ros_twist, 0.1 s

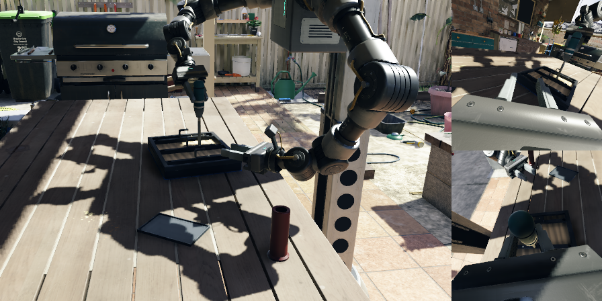R 397 38 214, -32 70 -64, 91 41 -1, 36. L 313 323 131, 81 -58 -2, -58 -81 1, 40. Base. Camera 407 1458 543, -7 -94 -34, -100 7 2

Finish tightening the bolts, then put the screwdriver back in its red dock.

right_twist: {linear: {x: 0.000, y: 0.000, z: 0.000}, angular: {x: 0.00, y: 0.00, z: 0.00}}
right_gripper: {position: 0.026}
left_twist: {linear: {x: 0.000, y: 0.000, z: 0.000}, angular: {x: 0.00, y: 0.00, z: 0.00}}
left_gripper: {position: 0.041}
cmd_vel: {linear: {x: 0.000, y: 0.000}, angular: {z: 0.00}}
